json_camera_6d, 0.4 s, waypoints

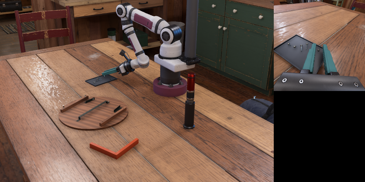R -174 -101 1973, -86 22 46, 35 -40 85, 19. Camera 1509, -2 -91 -41
{"arm": {"position": [-0.174, -0.101, 1.973], "rotation": [-0.370, -0.890, -0.266, 0.353, -0.400, 0.846], "gripper": 0.019}}

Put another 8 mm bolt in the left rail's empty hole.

{"arm": {"position": [-0.174, -0.100, 1.973], "rotation": [-0.372, -0.889, -0.267, 0.353, -0.401, 0.845], "gripper": 0.013}}
